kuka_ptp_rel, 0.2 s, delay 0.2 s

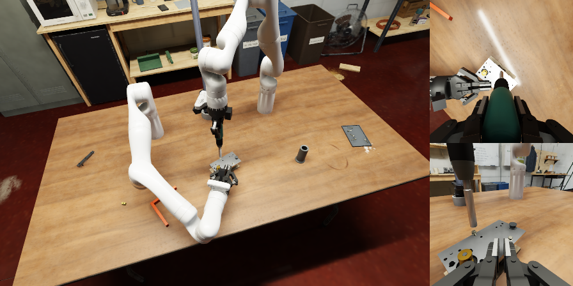R joints -4 101 -75 41 13 106 112, 453 -27 68, -84 51 -18, 52 85 0, 6. L joints 52 27 5 82 -3 71 -107, 378 -39 252, 0 0 -100, -87 50 0, 36. Camera 1001 -186 923, -64 13 -76, 26 96 -5

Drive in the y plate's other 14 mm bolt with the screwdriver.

R: GRIP(8.2)
L: PTP_REL {A1 0.00, A2 0.15, A3 -0.01, A4 0.36, A5 -0.02, A6 -0.51, A7 0.01}
L: GRIP(0.0)
